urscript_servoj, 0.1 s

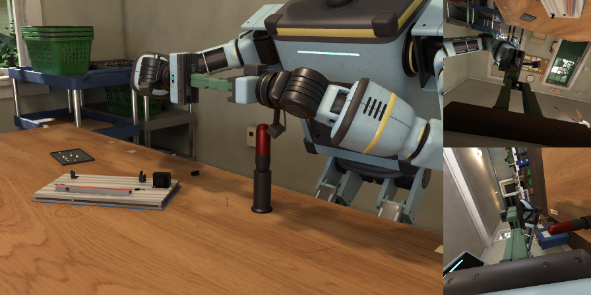R joints 90 55 -62 112 -27 39 15, 478 -82 280, 2 100 -2, -1 -2 -100, 0. L joints 86 31 -56 106 -58 35 -52, 489 -52 283, -1 -100 0, 100 -1 0, 22. Torso joints 369. Base. Camera 1189 630 409, -69 -67 -26, -70 72 0
servoj([1.5683, 0.9623, -1.0861, 1.9497, -0.4653, 0.6730, 0.2621]) # right
rq_move(255) # right
servoj([1.4961, 0.5333, -0.9731, 1.8439, -1.0077, 0.6128, -0.9096]) # left
rq_move(204) # left
set_torso([0.369])
set_base([0.000, 0.000, 0.0000])

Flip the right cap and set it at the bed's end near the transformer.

rq_move(218) # right
rq_move(255) # left
set_base([0.000, 0.000, 0.0001])
